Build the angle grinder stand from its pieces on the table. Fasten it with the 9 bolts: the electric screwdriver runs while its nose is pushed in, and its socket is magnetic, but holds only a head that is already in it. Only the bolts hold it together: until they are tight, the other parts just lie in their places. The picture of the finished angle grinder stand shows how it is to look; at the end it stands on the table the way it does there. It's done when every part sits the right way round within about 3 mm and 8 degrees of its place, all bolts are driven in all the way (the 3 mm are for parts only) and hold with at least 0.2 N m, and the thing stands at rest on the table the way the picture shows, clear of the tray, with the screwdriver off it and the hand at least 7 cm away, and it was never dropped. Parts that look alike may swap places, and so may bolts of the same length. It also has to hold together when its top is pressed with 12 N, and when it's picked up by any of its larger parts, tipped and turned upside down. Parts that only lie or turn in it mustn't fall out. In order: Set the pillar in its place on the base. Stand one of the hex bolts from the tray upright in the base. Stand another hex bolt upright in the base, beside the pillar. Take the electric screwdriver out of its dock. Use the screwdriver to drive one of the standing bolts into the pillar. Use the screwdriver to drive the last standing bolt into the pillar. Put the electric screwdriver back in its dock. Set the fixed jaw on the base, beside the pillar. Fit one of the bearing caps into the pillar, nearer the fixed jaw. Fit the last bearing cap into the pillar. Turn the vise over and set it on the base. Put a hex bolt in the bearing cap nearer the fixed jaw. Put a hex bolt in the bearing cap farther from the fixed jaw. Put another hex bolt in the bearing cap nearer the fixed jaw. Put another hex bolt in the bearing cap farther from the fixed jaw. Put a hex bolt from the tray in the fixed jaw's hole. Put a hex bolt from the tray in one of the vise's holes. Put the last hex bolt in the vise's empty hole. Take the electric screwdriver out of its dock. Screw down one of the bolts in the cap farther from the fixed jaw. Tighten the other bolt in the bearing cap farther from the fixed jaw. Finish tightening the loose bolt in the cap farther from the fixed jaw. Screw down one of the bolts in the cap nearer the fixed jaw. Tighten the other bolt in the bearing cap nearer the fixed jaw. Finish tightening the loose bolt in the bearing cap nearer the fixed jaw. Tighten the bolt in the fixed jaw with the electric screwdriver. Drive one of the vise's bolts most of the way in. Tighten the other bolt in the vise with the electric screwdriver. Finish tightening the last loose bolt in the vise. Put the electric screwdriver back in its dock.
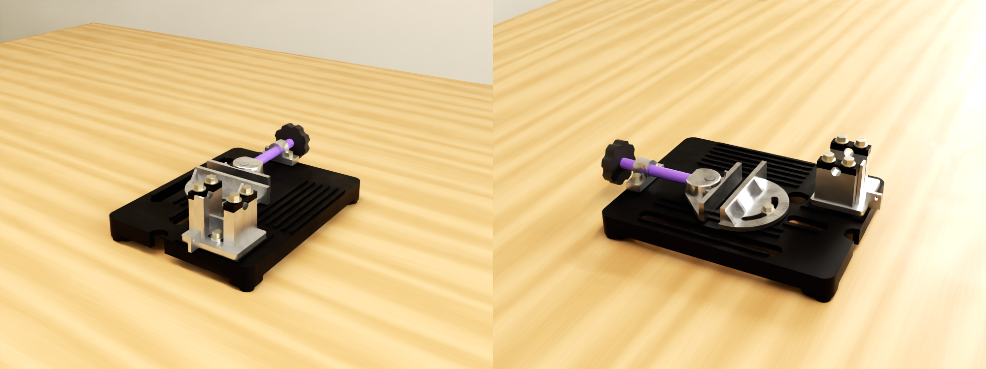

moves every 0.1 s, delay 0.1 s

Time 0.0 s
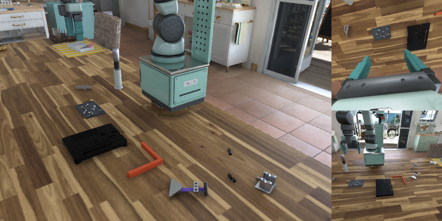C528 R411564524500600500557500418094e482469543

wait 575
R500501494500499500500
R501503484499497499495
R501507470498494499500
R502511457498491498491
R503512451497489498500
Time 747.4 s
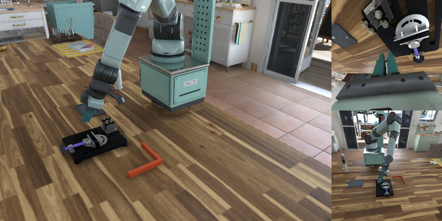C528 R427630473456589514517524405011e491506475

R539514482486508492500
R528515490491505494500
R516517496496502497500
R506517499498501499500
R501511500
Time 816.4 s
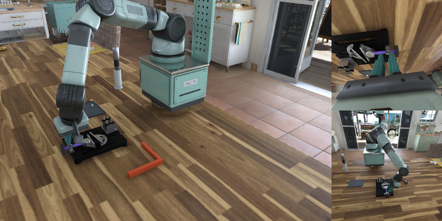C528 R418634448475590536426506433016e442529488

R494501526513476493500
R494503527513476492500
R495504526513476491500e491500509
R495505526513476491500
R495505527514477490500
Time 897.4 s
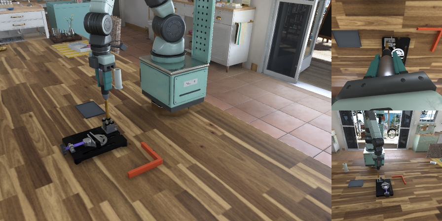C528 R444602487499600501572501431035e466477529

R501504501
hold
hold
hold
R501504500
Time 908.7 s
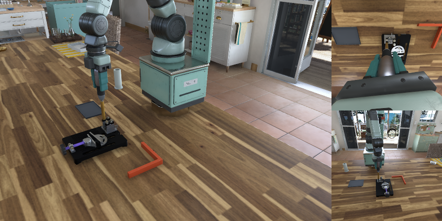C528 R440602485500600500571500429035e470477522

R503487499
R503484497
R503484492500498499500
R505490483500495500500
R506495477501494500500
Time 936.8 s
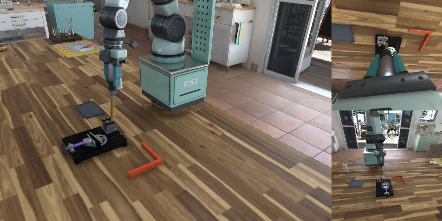C528 R452597484493599489578499437035e481471528

R499505499
R499503500
R499504501500500500500
R499504500
R500504500
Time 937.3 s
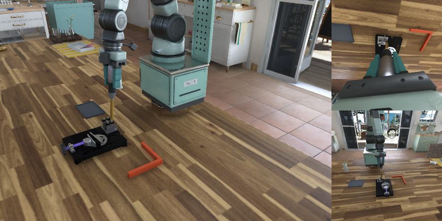C528 R451599484492599489578499437035e480472527

R501503500499500500500
R501502499
R500501499500500499500
R498499498502500498500
R498499496503500498500
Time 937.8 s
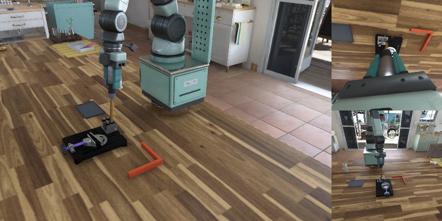C528 R451600484493599489578499437035e479472526

R497498496504500498500
R496498495504500498500
R496499495504500497500
R496500494504500497500
R497500494504500498500
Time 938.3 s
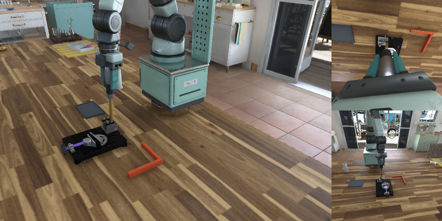C528 R449599481498600496578499437035e476474523

R497500494503500498500
hold
hold
hold
R500500499500500500500
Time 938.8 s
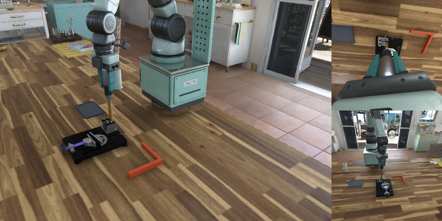C528 R448599480500600500578500437035e475475521

hold
hold
hold
R500500500
hold
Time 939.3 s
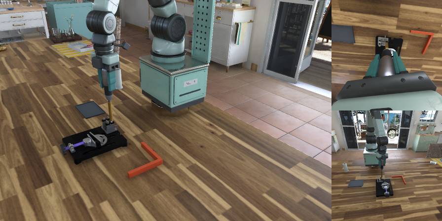C528 R448599480500600501578500437035e475475521

hold
hold
hold
hold
hold
hold
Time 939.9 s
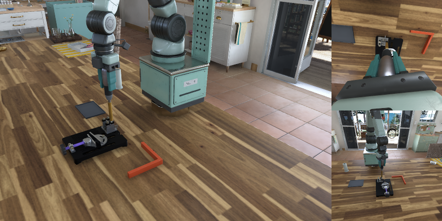C528 R448599480500600500578500437035e475475521

hold
hold
hold
hold
hold
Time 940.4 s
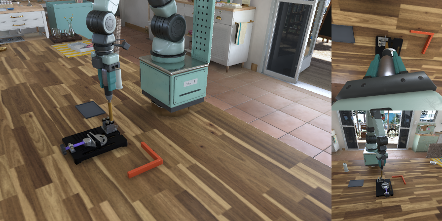C528 R448599480500600500578500437035e475475521

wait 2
R500501500
R500502500
R500503500
R500504500
hold
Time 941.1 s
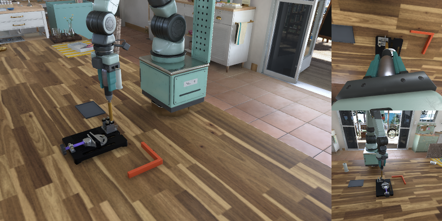C528 R448600480500600500578500437035e474476521

hold
R500503500
hold
hold
R500503500
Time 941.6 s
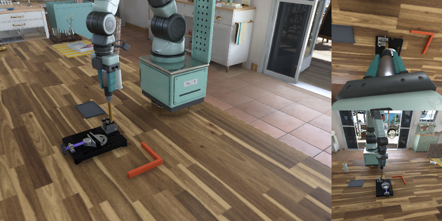C528 R448600480500600501578500437035e474476520

R500504500
hold
hold
hold
hold
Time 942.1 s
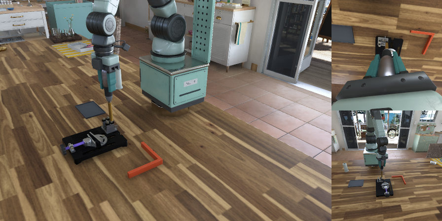C528 R448601480500600501578500437035e474476520

R500504500
hold
hold
hold
R500504500
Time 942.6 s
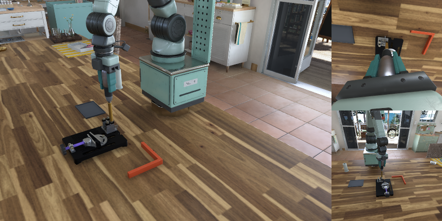C528 R448601480500600501578500437035e474476520

hold
hold
hold
hold
R500504500
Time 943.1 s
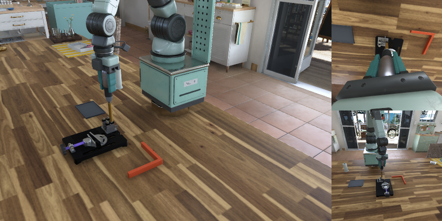C528 R448601480500600501578500437035e474476520

hold
hold
hold
R501504500
hold
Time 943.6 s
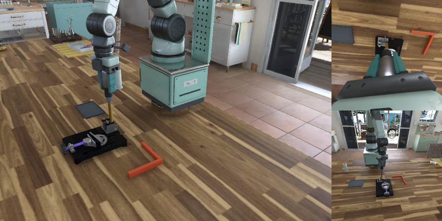C528 R448601480500600501578500437035e473476520

hold
R500503500
R500504500
hold
hold
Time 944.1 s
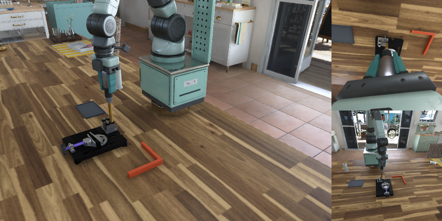C528 R448602480500600501578500437035e473476520

hold
R500504500
hold
hold
hold
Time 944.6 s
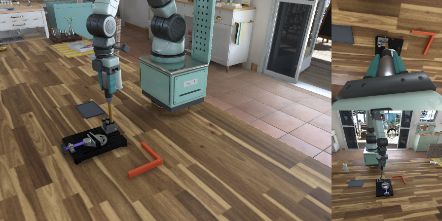C528 R448602480500600500578500438034e473477519

hold
hold
hold
Re504501494
hold
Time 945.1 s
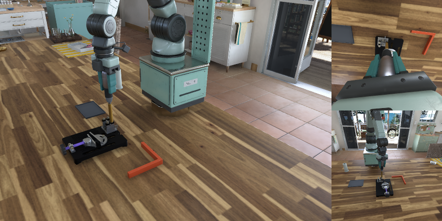C528 R448602480500600500578500437035e473477519

hold
hold
hold
R500499500
R500494500
R499490499
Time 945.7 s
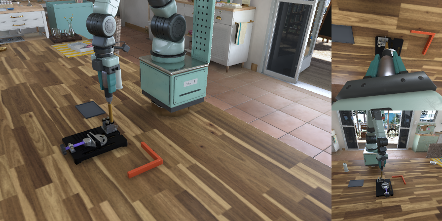C528 R448601480500600500578500437035e475476519

R498485498
R495486496
R492493494499501500500
R492501495
R495504496
